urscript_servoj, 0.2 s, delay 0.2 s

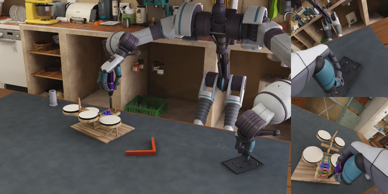R joints 56 67 -24 129 40 -98 71, 619 -407 953, -1 -2 -100, 84 -54 1, 25, tips 21 35 153, 33 81 154, 9 81 154. L joints 108 39 -98 65 116 -100 -130, 731 305 788, -4 2 -100, 91 41 -3, 0, tips 24 -45 133, 27 -72 136, 9 -54 93. Torso joints 418. Base. Camera 2017 473 1547, -84 -41 -37, -44 90 0
servoj([0.9751, 1.1670, -0.4104, 2.2554, 0.6921, -1.7183, 1.2430]) # right
rq_move(201) # right
set_thumb([0.021, 0.035, 0.153]) # right
set_index([0.033, 0.081, 0.154]) # right
set_middle([0.009, 0.081, 0.154]) # right
servoj([1.8776, 0.6820, -1.7048, 1.1346, 2.0306, -1.7401, -2.2754]) # left
rq_move(255) # left
set_thumb([0.024, -0.045, 0.133]) # left
set_index([0.027, -0.072, 0.136]) # left
set_middle([0.009, -0.054, 0.093]) # left
set_torso([0.418])
set_base([0.000, 0.000, 0.0000])

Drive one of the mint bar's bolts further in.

servoj([0.8691, 1.2899, -0.3384, 2.2512, 0.8303, -1.4209, 1.0092]) # right
rq_move(233) # right
set_thumb([0.022, 0.058, 0.146]) # right
set_index([0.031, 0.070, 0.151]) # right
set_middle([0.009, 0.069, 0.149]) # right
servoj([1.8781, 0.6829, -1.7048, 1.1367, 2.0304, -1.7398, -2.2743]) # left
set_index([0.027, -0.072, 0.135]) # left
set_middle([0.009, -0.055, 0.092]) # left
set_base([0.000, 0.000, 0.0002])
